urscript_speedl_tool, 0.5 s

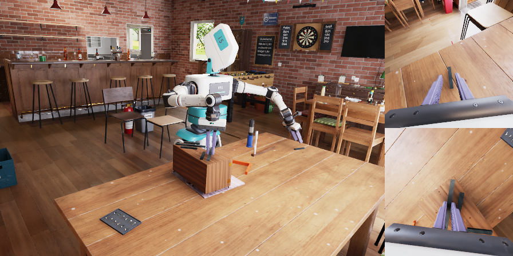R 107 493 1212, 0 100 -1, -98 0 19, 13. L 792 624 1814, 53 82 21, 37 0 -93, 40. Base. Camera 1457, 1 30 96, 100 -4 0

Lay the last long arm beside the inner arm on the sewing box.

speedl(in_tool([0.000, -0.001, 0.010, 0.00, 0.00, 0.01]), a=5) # right
rq_move(242) # right
speedl(in_tool([-0.001, 0.001, 0.001, 0.00, 0.00, 0.00]), a=5) # left
rq_move(176) # left
set_base([0.000, 0.000, 0.000])
